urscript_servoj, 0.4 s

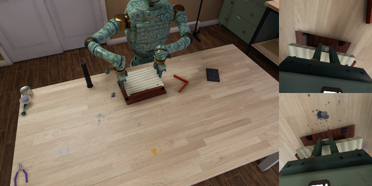R joints 92 62 -79 96 -132 111 86, 533 -370 88, 0 0 -100, -100 -2 0, 24. L joints 91 -6 -77 68 115 -121 24, 527 -81 88, -1 0 -100, 100 2 -1, 24. Torso joints 210. Base. Camera 1457 -537 1030, -64 20 -74, 32 95 -1
servoj([1.6008, 1.0868, -1.3720, 1.6817, -2.2974, 1.9340, 1.5072]) # right
rq_move(199) # right
servoj([1.5955, -0.0983, -1.3466, 1.1954, 2.0013, -2.1158, 0.4239]) # left
rq_move(199) # left
set_torso([0.210])
set_base([0.000, 0.000, 0.0000])

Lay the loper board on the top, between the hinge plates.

servoj([1.5562, 1.0829, -1.3699, 1.6750, -2.3009, 1.8837, 1.5266]) # right
rq_move(255) # right
servoj([1.5596, -0.1010, -1.3567, 1.1878, 1.9503, -2.0855, 0.4010]) # left
rq_move(254) # left
